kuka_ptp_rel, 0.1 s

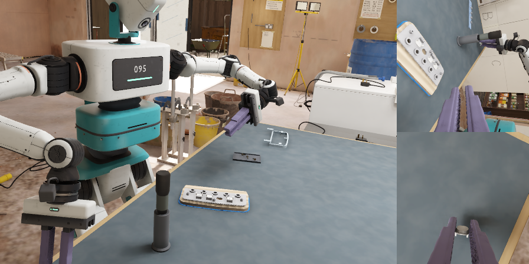R joints 84 76 -98 107 -116 76 -90, 453 -469 42, 20 -27 -94, -80 -59 -1, 22. L joints 52 84 -61 111 -31 63 5, 371 201 195, 0 -91 -43, 0 -43 91, 10. Torso joints 305. Base. Camera 1008 -716 566, -61 72 -33, 75 66 6

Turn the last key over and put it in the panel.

R: PTP_REL {A1 0.71, A2 0.75, A3 1.38, A4 2.46, A5 2.63, A6 1.58, A7 2.02}
R: GRIP(0.0)
L: PTP_REL {A1 0.02, A2 -0.05, A3 0.01, A4 -0.03, A5 -0.04, A6 0.01, A7 0.06}
